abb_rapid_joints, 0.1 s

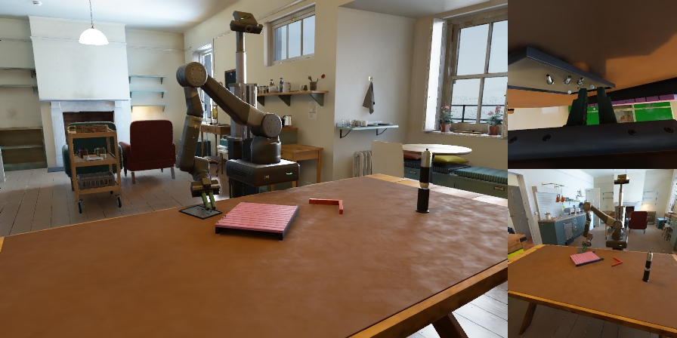R joints 86 66 98 93 53 19, 263 -393 23, 81 -15 -57, 17 98 0, 13. Torso joints 490. Base. Camera 1463 -921 415, -84 51 -19, 52 85 -1
MoveAbsJ [86.4,66.1,98.3,92.6,53.0,18.8], vmax, fine, tool0;
g_MoveTo 13.0;
Set_torso [490.2];
Set_base [0.0,0.0,0.0];

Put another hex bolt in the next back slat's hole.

MoveAbsJ [86.2,66.7,98.1,93.2,52.9,18.4], vmax, fine, tool0;
Set_base [0.0,-0.1,0.0];
